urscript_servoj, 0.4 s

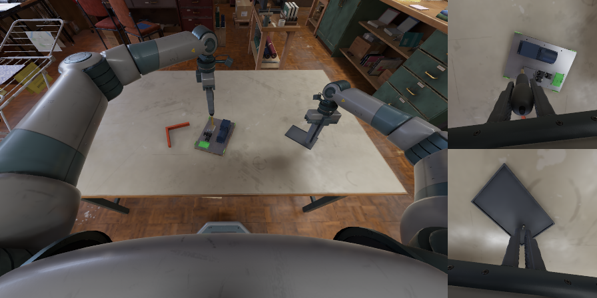R joints 59 54 -66 83 -102 97 28, 579 -445 25, -21 1 -98, -3 -100 0, 10. L joints 87 16 -87 76 -93 91 -25, 692 56 167, -1 0 -100, -99 -11 1, 34. Torso joints 689. Base. Head -1 56. Camera 126 -3 641, 55 0 -84, -1 -100 0
servoj([1.0271, 0.9349, -1.1470, 1.4533, -1.7803, 1.6945, 0.4965]) # right
rq_move(235) # right
servoj([1.5154, 0.2873, -1.5185, 1.3241, -1.6296, 1.5968, -0.4301]) # left
rq_move(187) # left
set_torso([0.689])
set_base([0.000, 0.000, 0.0000])
set_head([-0.0094, 0.9860])

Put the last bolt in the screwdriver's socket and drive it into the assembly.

servoj([1.0150, 0.9354, -1.1481, 1.4546, -1.7881, 1.6760, 0.4961]) # right
servoj([1.5102, 0.2890, -1.5208, 1.3272, -1.6352, 1.5896, -0.4287]) # left
rq_move(206) # left
set_head([-0.0114, 0.9860])
